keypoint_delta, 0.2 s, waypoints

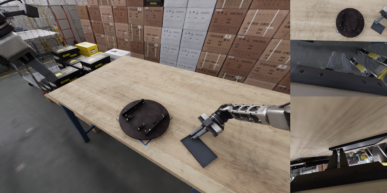R 260 546 330, -75 60 -28, 35 0 -94, 8. L -279 170 297, 22 94 25, 73 0 -68, 17. Base. Head -13 40. Camera 565, 0 64 77, 100 0 0

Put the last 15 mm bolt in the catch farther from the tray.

R501501501502500491496500506 L499500500502500500502500501 B500500500
